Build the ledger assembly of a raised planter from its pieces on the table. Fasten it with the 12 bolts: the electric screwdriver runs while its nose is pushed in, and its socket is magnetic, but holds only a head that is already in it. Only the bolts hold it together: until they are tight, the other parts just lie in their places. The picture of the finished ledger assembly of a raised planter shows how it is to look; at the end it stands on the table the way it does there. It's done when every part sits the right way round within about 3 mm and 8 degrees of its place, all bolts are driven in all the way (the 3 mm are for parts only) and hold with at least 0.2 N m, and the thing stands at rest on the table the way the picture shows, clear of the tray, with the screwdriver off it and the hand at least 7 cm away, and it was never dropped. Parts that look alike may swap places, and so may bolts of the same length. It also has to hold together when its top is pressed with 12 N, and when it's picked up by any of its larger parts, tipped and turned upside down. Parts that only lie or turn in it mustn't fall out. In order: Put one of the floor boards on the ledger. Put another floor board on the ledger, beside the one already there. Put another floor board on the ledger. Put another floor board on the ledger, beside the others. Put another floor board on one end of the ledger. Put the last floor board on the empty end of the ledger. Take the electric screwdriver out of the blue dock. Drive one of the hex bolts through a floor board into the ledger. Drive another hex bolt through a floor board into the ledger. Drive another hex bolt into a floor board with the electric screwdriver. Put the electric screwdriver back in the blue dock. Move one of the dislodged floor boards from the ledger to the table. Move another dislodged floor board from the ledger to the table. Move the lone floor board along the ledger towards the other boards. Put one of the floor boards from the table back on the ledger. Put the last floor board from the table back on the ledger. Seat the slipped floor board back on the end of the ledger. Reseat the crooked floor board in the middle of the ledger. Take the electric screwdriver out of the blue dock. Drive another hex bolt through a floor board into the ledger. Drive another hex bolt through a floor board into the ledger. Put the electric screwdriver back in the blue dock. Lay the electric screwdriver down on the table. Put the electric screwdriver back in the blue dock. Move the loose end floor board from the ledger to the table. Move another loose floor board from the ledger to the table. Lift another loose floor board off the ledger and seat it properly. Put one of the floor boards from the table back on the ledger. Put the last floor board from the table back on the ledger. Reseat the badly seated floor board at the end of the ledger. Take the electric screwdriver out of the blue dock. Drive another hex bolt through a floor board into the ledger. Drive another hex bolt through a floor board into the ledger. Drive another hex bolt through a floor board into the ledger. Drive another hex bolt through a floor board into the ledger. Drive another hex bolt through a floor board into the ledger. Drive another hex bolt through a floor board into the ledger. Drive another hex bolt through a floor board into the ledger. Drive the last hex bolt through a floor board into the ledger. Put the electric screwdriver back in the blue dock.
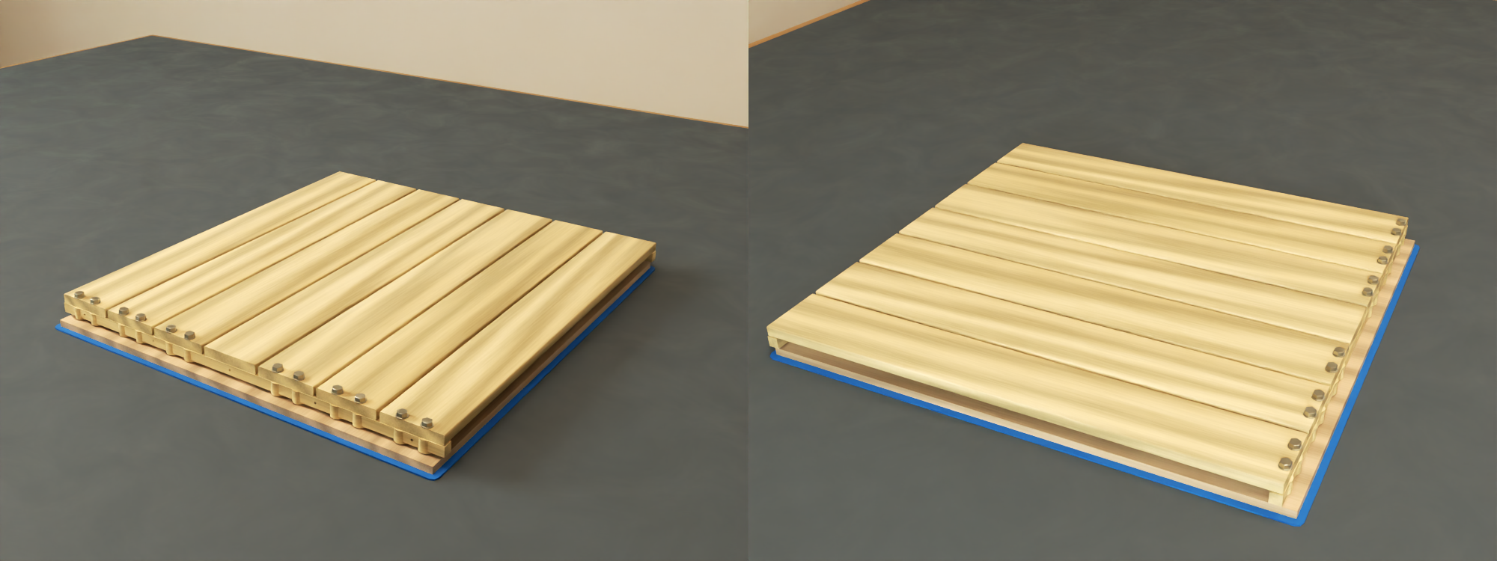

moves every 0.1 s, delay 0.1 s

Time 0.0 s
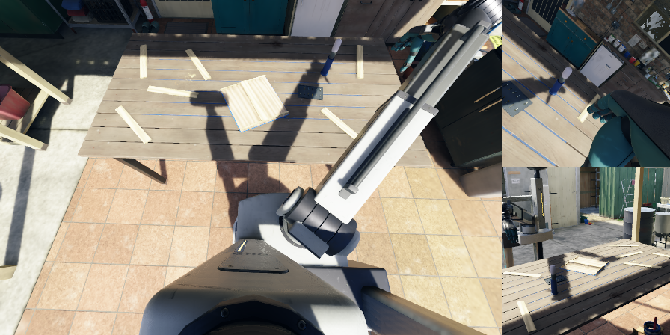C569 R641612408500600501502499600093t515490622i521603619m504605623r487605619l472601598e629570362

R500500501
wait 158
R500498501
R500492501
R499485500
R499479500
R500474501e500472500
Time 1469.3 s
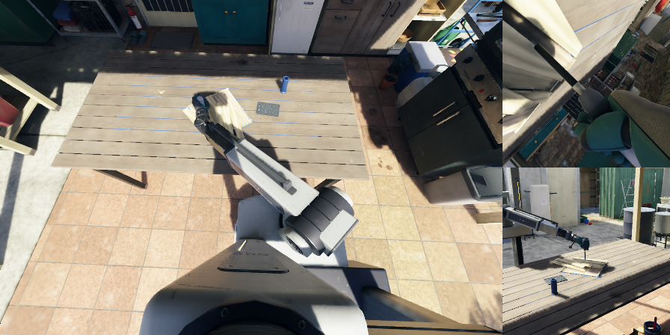C568 R439680428540515590409517538000t535565602i519532574m505528574r492526569l480527570e460655356

hold
hold
hold
hold
R503499501
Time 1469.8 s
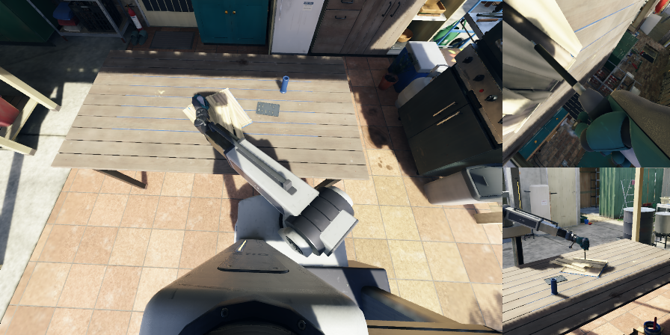C568 R439680428540515590409517538000t535565602i519532574m505528574r492526569l480527570e460655356

Rt499503499
hold
hold
hold
hold
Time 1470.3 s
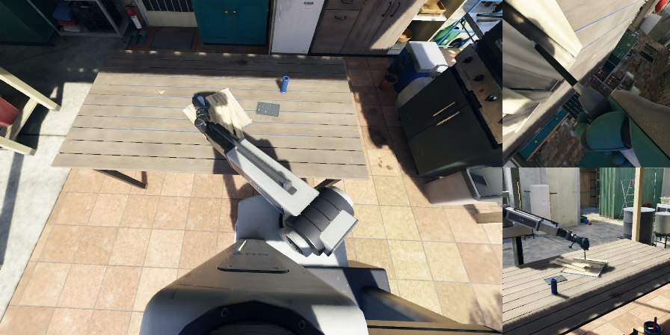C568 R439679428540515590409517538000t536565602i519532574m505528574r492526569l480527570e460655356

hold
hold
hold
hold
R502500502t499503498
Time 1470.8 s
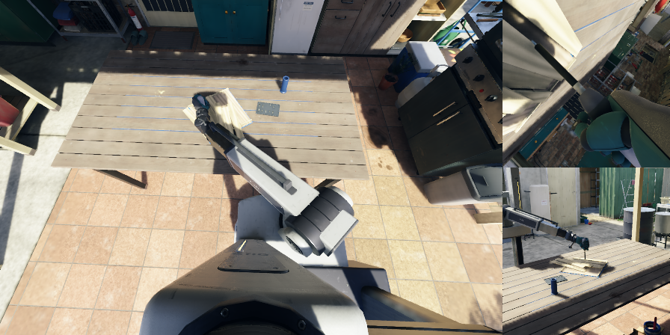C568 R439679428540515590409517538000t536565602i519532574m505528574r492526569l480527570e460655356

hold
hold
hold
hold
Rr500503483
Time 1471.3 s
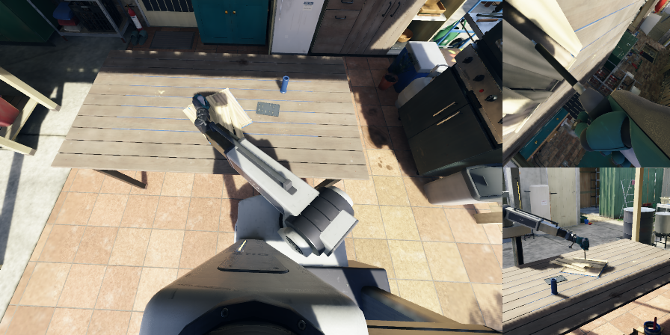C568 R439680428540515590409517538000t536565602i519532574m505528574r492526569l480527570e460655356

hold
Rt498503498
hold
hold
Rr499503483
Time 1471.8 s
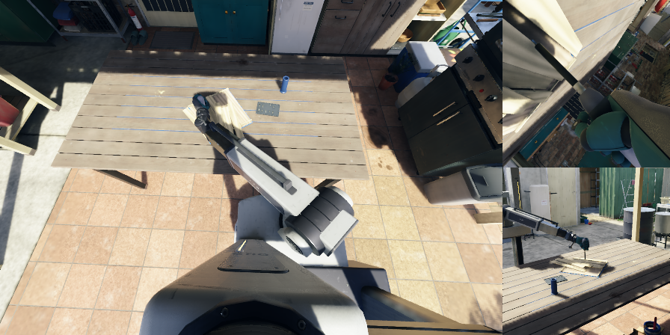C568 R439680428540515590409517538000t535566602i519532574m505528574r492526569l480527570e460655356

hold
hold
hold
hold
hold
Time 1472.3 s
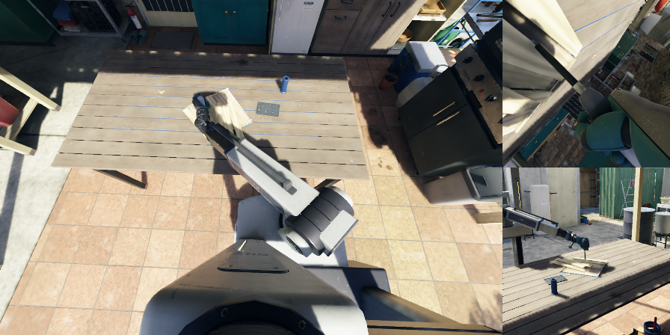C568 R439680428540515590409517538000t535566602i519532574m505528574r492526569l480527570e460655356

Rt499502499
Rl503501477
hold
hold
hold
